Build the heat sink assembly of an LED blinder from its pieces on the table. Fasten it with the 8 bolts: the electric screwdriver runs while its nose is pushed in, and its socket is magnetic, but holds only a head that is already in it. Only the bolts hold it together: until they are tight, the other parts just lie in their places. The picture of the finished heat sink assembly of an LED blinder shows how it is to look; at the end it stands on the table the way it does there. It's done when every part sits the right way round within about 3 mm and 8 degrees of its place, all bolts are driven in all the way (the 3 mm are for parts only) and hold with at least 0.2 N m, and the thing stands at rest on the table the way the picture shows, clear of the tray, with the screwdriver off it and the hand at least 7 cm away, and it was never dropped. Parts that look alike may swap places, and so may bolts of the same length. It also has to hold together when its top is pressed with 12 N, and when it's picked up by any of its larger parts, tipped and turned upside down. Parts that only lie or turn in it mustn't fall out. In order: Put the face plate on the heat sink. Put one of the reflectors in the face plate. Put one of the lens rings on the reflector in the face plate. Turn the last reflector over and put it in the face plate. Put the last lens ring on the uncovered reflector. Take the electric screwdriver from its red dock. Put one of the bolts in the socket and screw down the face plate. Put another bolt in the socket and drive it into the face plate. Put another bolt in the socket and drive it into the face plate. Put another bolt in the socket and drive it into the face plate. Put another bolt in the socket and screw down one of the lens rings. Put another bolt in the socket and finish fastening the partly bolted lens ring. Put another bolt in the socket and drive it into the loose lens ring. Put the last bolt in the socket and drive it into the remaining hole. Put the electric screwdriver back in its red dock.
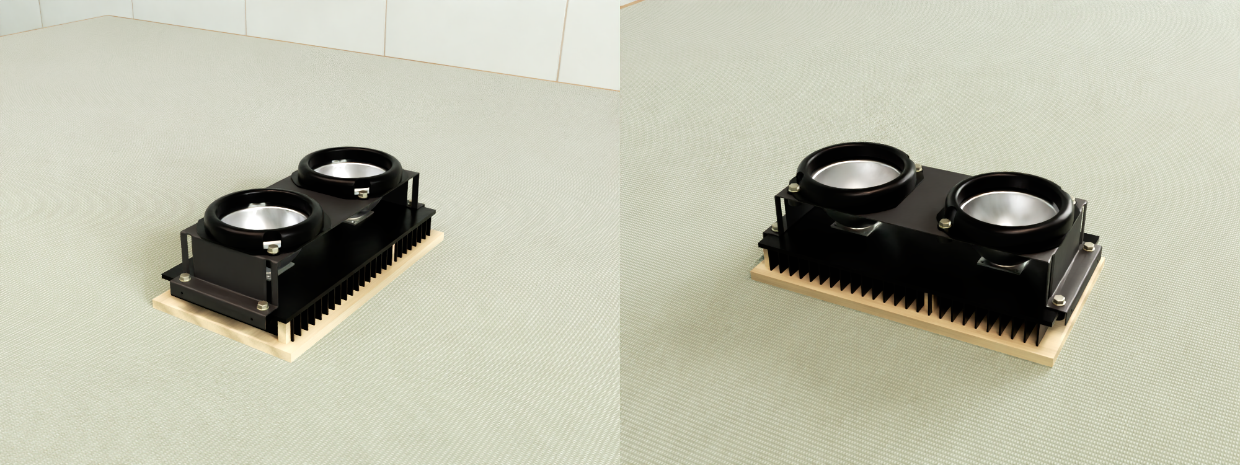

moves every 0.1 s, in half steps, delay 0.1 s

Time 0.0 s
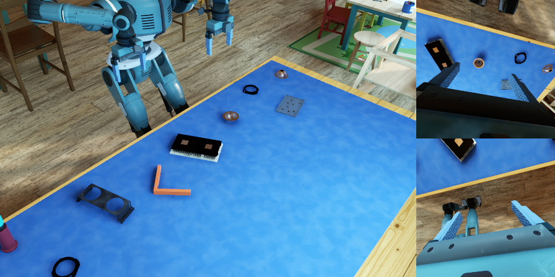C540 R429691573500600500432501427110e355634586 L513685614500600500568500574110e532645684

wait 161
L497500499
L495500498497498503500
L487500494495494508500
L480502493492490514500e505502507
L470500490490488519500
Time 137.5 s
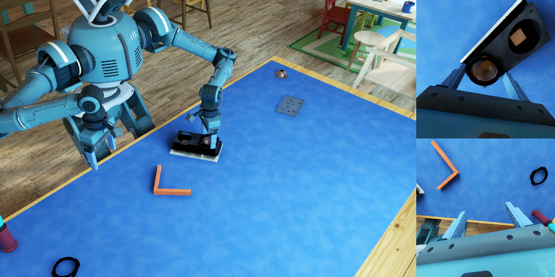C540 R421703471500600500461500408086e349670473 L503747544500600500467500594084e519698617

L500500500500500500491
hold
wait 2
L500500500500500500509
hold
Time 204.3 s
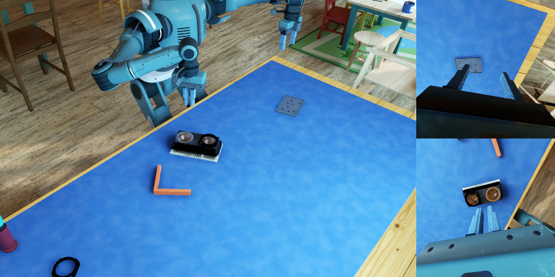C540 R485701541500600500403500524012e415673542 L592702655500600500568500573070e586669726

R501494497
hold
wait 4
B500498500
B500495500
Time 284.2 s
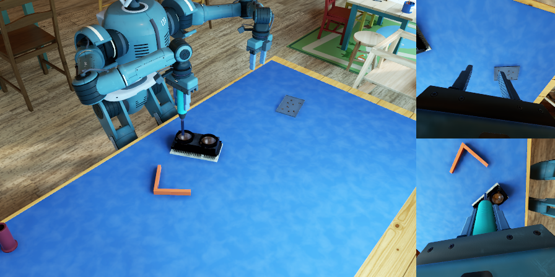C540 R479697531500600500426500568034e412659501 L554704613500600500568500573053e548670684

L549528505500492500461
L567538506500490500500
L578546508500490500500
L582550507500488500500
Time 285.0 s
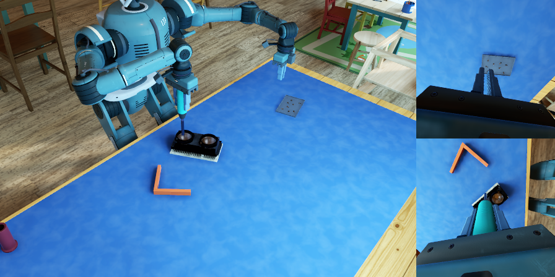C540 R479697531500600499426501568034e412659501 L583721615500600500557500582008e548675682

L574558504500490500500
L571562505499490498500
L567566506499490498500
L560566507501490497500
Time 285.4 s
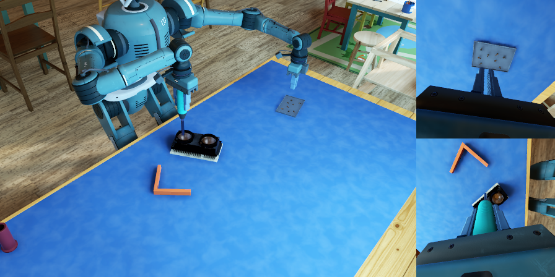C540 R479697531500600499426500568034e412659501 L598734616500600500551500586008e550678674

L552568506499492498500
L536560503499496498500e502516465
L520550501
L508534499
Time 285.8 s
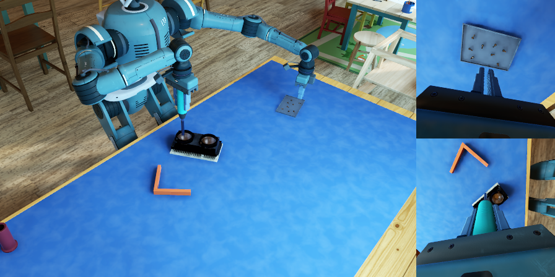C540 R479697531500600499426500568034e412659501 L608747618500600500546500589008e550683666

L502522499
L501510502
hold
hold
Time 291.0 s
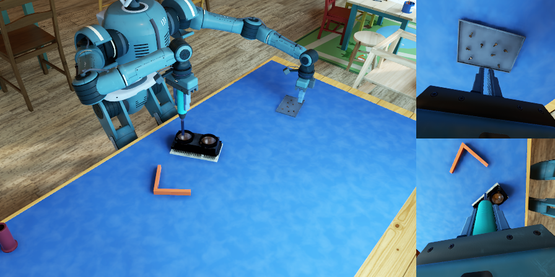C540 R479697531500600500426500568034e412659501 L608751618500600500547500588011e550685664

L461504498500510500500
L456510498500510500500
L463520497500508500500
L478524498501506502500
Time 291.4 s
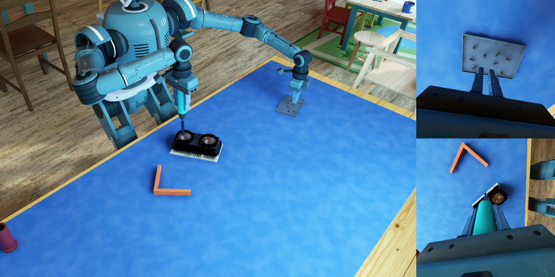C540 R479697531500600500426500568034e412659501 L601752617501600500552500586011e549685671

L491520499
L498510501
hold
hold
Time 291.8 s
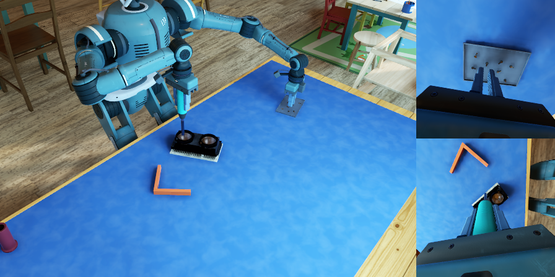C540 R479697531500600500426500568034e412659501 L598756617500600500554500584011e549687672

L500500500
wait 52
L500504500
L500508500
L498508501
L497508499499500498500
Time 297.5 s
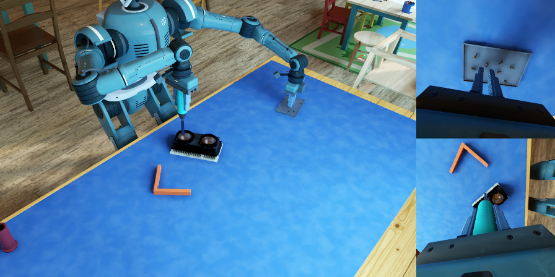C540 R479697531500600499426500568034e412659501 L598757617500600500554500584011e549687671

L500508500
L501508502
L502508499
L500508500
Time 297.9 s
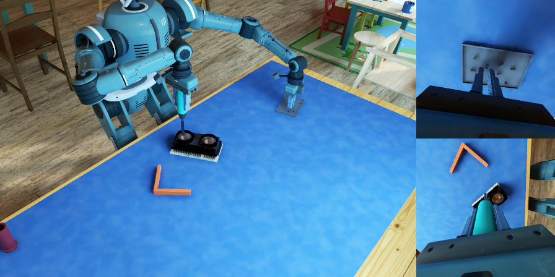C540 R479697531500600500426500568034e412659501 L598758617501600500554499584011e548688672

L500508500
L498508501
L499508498
L500508500
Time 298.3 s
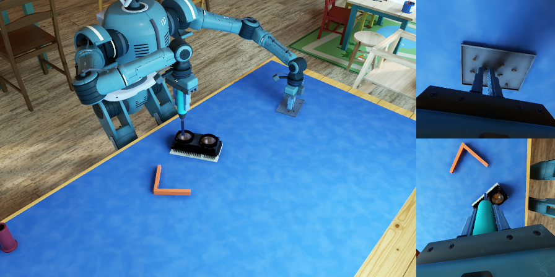C540 R479697531500600499426500568034e412659501 L598760617501600500554500584011e548688671

hold
L500500500
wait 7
L501500502500500500497
hold
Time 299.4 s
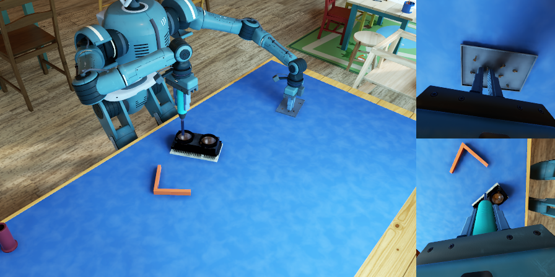C540 R479697531500600499426500568034e412659501 L598761617501600500554500584011e548689671

hold
L498500501500500500497
hold
hold
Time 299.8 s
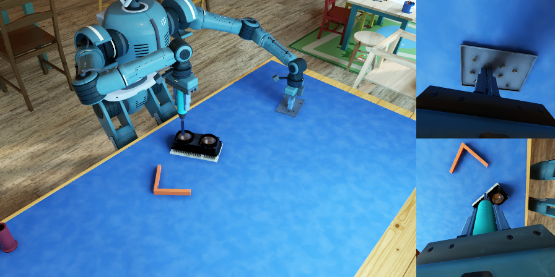C540 R479697531500600500426500568034e412659501 L598761617501600500554500584002e548689671

hold
hold
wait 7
L500498500
L500494500
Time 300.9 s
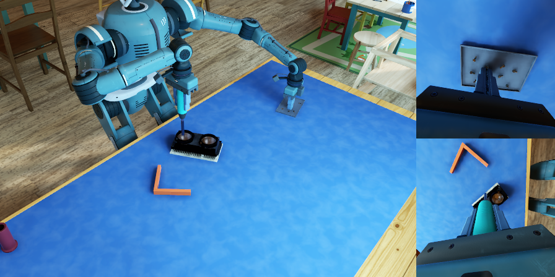C540 R479697531500600500426500568034e412659501 L598761617501600500554500584002e548689671

L500486500
L500470500
L492454497499498503500
L471446486495492510500
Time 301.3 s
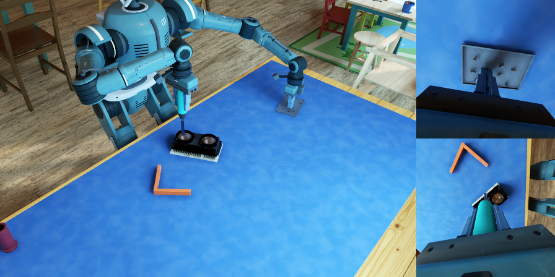C540 R479697531500600500426500568034e412659501 L598759617501600500554500584002e548688672

L446446476492484518500
L429458467490480523500
L421468462489478528500
R500492500 L417478461490476530500
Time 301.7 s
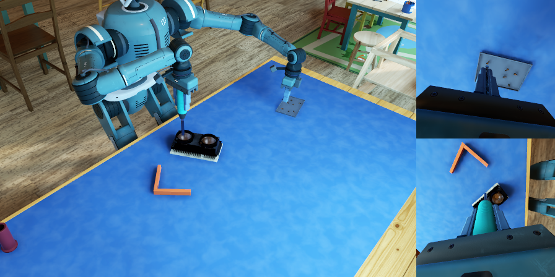C540 R479697531500600500426500568034e412659501 L588747612490599494545509589002e548685675

R501486502500498500500 L416482460493476531500
R504472509500490500500e506476504 L416486460493478531500e499504503
R508464516500480500500e510462509 L416488455493478531500
R515462528500466500500 L418490459493478533500
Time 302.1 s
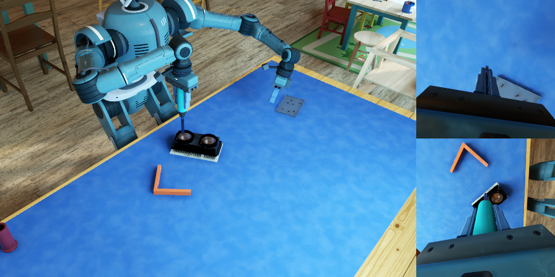C540 R479694531500600500424500565034e413657502 L570743604471595485526523594002e548686676

R522468541500454500500e532466516 L418490459496478534500
R522476547500446500500e533464519 L420490460496478534500
R522482547500444500500 L420492458498480533500
R521488548500442500500 L418492461498480533500
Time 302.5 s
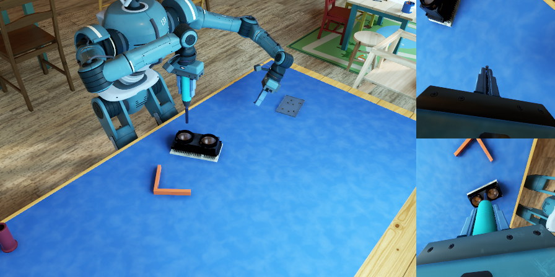C540 R482688538500600500410500544034e418649505 L555741596455586477507529596002e547689676

R521492550502442499500 L418490459500482534500
R521496550502442499500 L418490461500482534500
R521496548500442500500 L420490458500482534500e496518491
R522498547500442500500e535482523 L420492460501484536500
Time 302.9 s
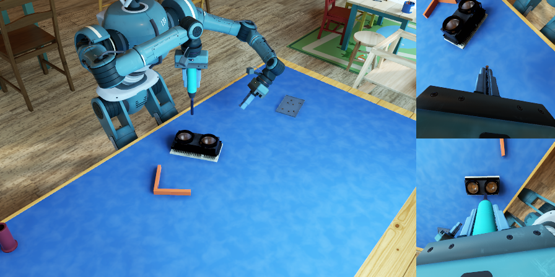C540 R487686548500600500400500503034e427649508 L537739587439574469486528595002e546694675

R524502546500442500500e531474525 L420492460504486537500
R524506546500442500500 L420494460504486537500
R524512545500442500500 L420496460503486535500
R523520543502446499500 L421496462504488537500
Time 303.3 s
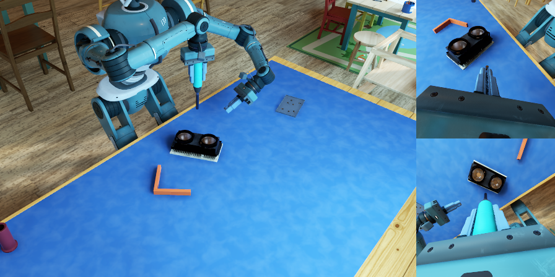C540 R492687559500600500410500457034e435646513 L518737578425554462467519593002e545698671

R518528540502450499500 L424494463505490536500
R513536527499466498500 L431494466506492532500
R505540513499482498500 L442494471504492528500
R501530504 L460496479503494520500
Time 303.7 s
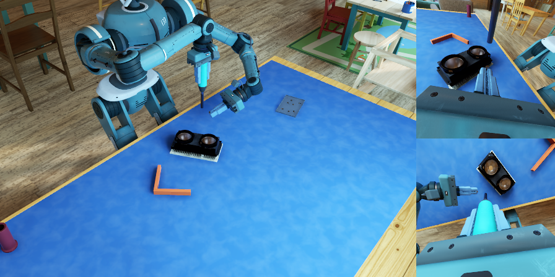C540 R496693566500600500430500429034e442650517 L502736570417536458457506590002e542706667

R498518501 L475496486501498513500
R499506498500500500500 L489498494500500506500
L497498499
R500498500
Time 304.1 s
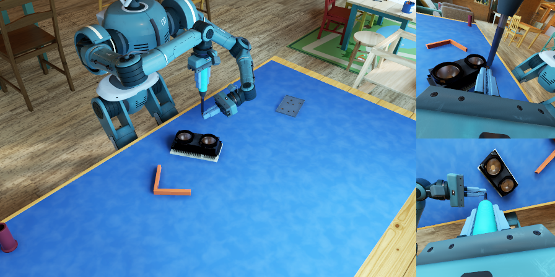C540 R496698567501600501432501427034e442653516 L496735567414527456455500589002e540710665

hold
hold
hold
hold
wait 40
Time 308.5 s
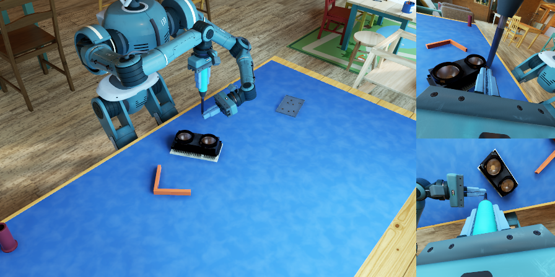C540 R497698567500600501432501427034e442653516 L496735567414527456455499589002e540710665

hold
R502500499
R504500499
R504500500
R503500501
R500502500
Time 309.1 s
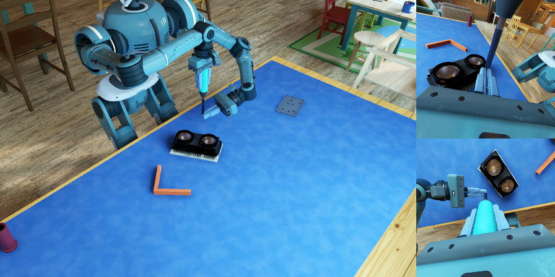C540 R497698567500600501432501427034e442653517 L496735567414527456455499589002e540710665

R500504500
R500504500
R500504500
R500498500
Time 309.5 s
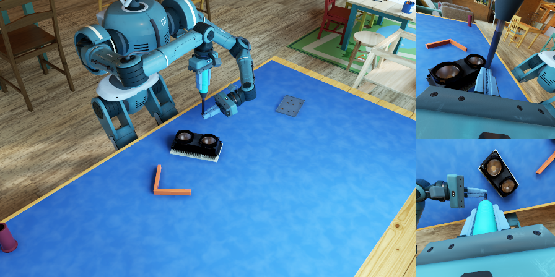C540 R497699567500600501432501427034e442653517 L496735567414527456455499589002e540710665

R500496500
hold
hold
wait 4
R500500500500484500500
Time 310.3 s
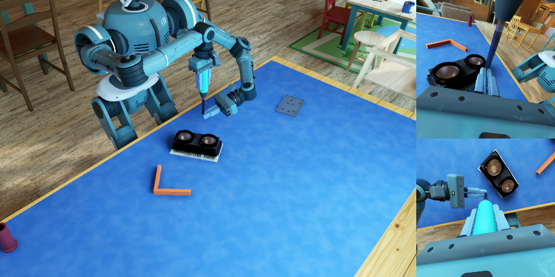C540 R497699567500600501432501427034e442653517 L496735567414527456455499589002e540710665

R500502500500460500500
R499502498500442500500
R499502498500436500500
R499500498500434500500
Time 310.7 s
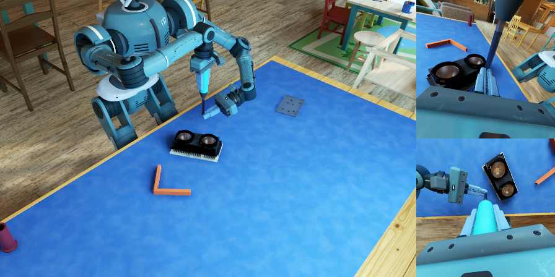C540 R497699567500600501452501412034e443655516 L496735567414527456455499589002e540710665

R500500500500436500500
R501500502500470500500
R498500501500518500500
R498500501500552500500
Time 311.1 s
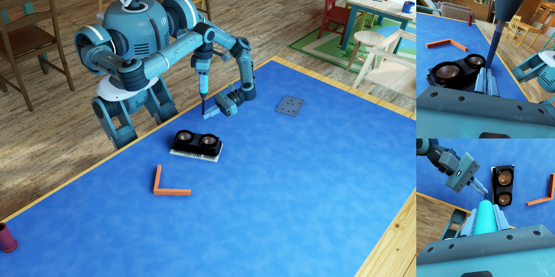C540 R498699566500600501489501401034e443657516 L496735567414527456455499589002e540710665

R500500500500564500500
R501500502500566500500
R501500502500564500500
R498500501500566500500
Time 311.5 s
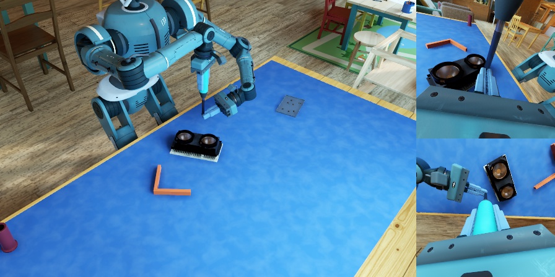C540 R497699567500600501449501414034e443655516 L496735567414527457455499589002e540710665

R500500500500568500500e496486501
R500500500500570500500
R500500500500572500500
R500500500500544500500
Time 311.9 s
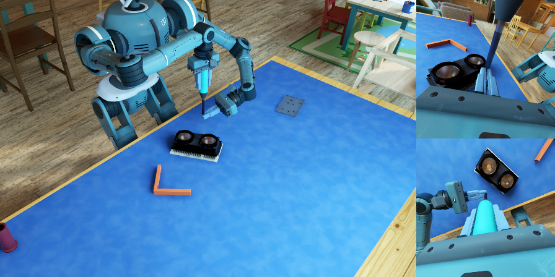C540 R497699567500600500415501448034e442653517 L496735567414527457455499589002e540710665

R500500500500502500500
R500500500500482500500
R500500500500486500500
hold
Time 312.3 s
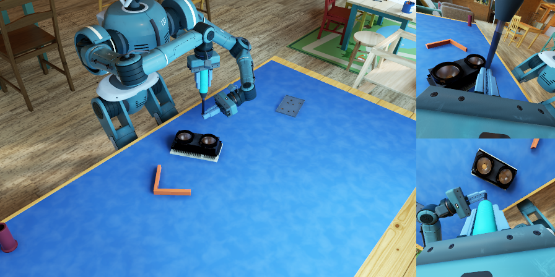C540 R497699567501600500408501461034e442652517 L496735567414527456455499589002e540710665

hold
hold
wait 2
R500500500500516500500
R500500500500540500500
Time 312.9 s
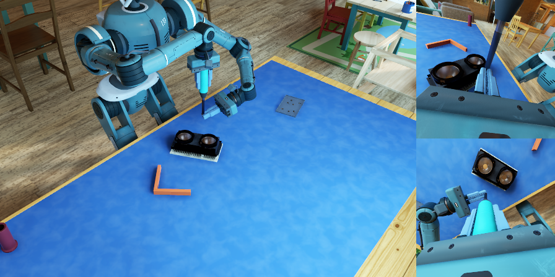C540 R497699567501600500409501458034e442653517 L496735567414527456455499589002e540710665

R502500499500558500500
R503500501500566500500
R503500501500566500500
R501500502500564500500
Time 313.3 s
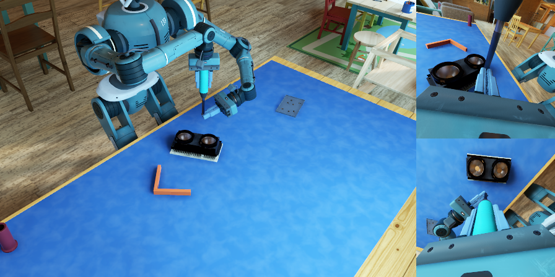C540 R497699567500600500400500499034e442651517 L496735567414527456455499589002e540710665

R499500503500530500500
R499500503500482500500
R498500501500448500500e499504498
R498500501500436500500
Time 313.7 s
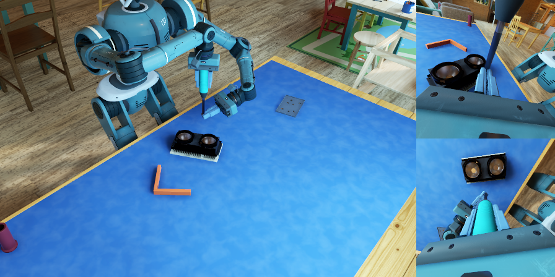C540 R497699567500600500400500508034e442650517 L496735567414527456455499589002e540710665

R498500501500434500500
R498500501500436500500
R497500499500434500500
R499500498500432500500
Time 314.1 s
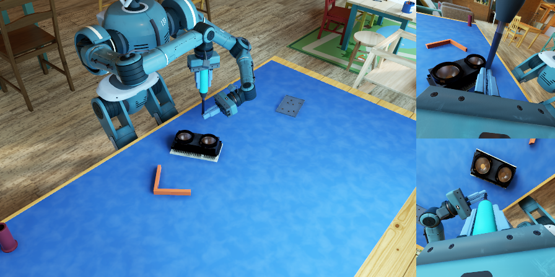C540 R497699567500600500406501467034e442652517 L496735567414527456455499589002e540710665

R499500498500430500500
R500500500500428500500
R500500500500448500500
R499500498500484500500
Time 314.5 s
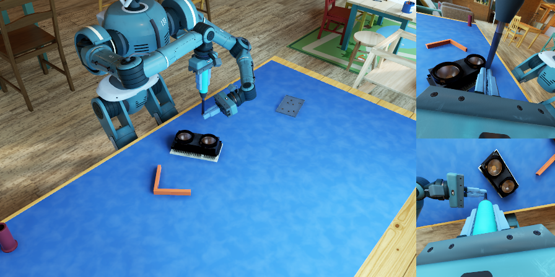C540 R497699567500600501438501421034e442655516 L496735567414527456455499589002e540710665

R501498497500488500500
R501498497500466500500e499498498
R502500499500476500500
R500500500500518500500
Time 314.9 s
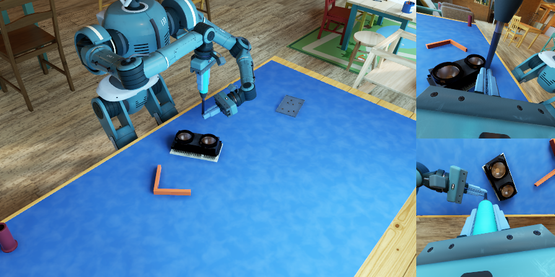C540 R497699566500600501453501412034e443655516 L496735567414527456455499589002e540710665

R500500500500552500500
R500498500500566500500
R500498500500566500500
R501498502500564500500
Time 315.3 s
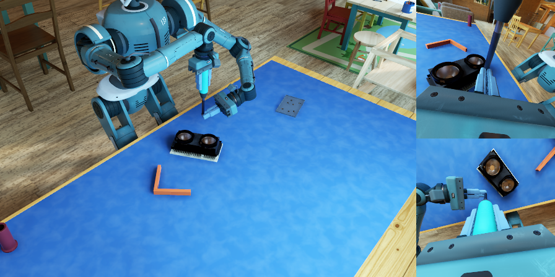C540 R497700566500600501424500435034e442654516 L496735567414527457455499589002e540709665

R501500502500566500500
R501500502500568500500
R501500502500570500500
R499498503500572500500e497482503
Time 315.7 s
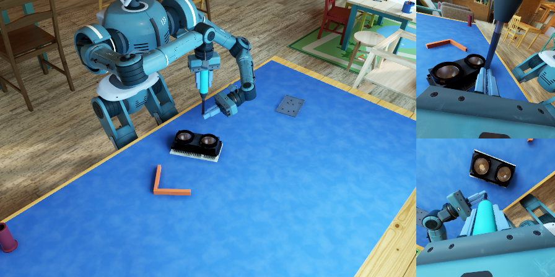C540 R497700567500600500403500477034e442652517 L496735567414527457455499589002e540709665

R499498503500544500500
R500498500500500500500
R499500498500480500500
hold
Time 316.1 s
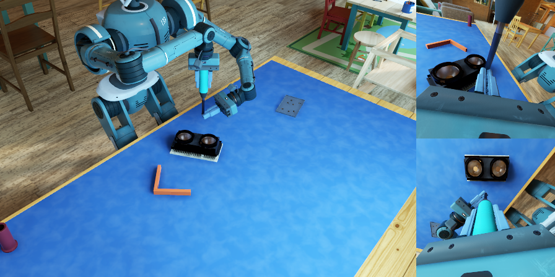C540 R497699567500600500400500497034e442650517 L496735567414527456455499589002e540710665

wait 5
R500498500
R500494500
R498492501
hold
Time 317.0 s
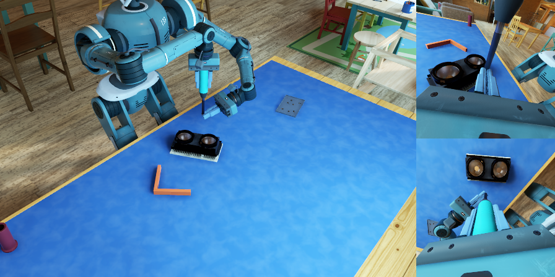C540 R497699567500600500400500495034e442651517 L496735567414527456455499589002e540710665

hold
hold
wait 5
R500500500500512500500
R500504500500534500500
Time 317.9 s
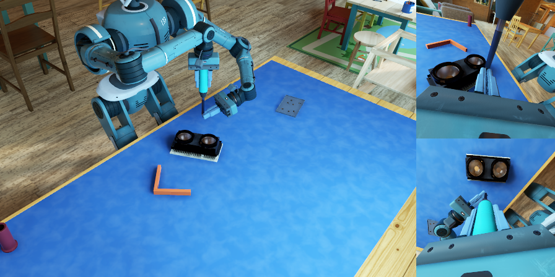C540 R497699567500600500400500494034e442650517 L496735567414527456455499589002e540710665

R500506500500554500500
R500502500500564500500
R500500500500566500500
R501500502500564500500
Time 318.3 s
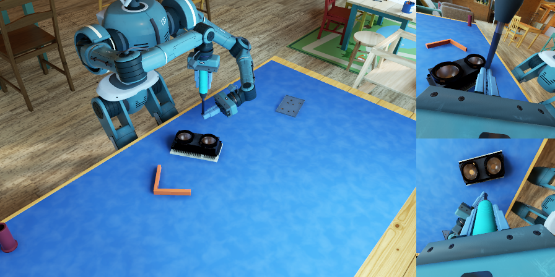C540 R497700567500600500403500522034e441650517 L496735567414527456455499589002e540710665

R501500502500540500500
R501500502500492500500
R500500500500452500500
R500500500500436500500
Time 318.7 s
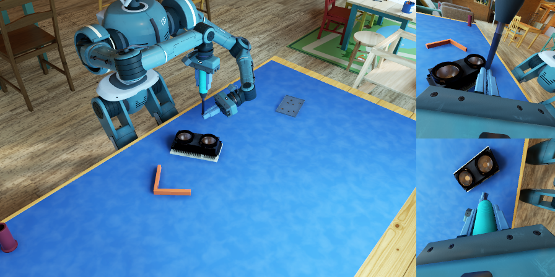C540 R497700567500600500414500551034e441648517 L496735567414527456455499589002e540710665

R500500500500434500500
R498500501500436500500
R498500501500436500500e499504498
R497500499500432500500
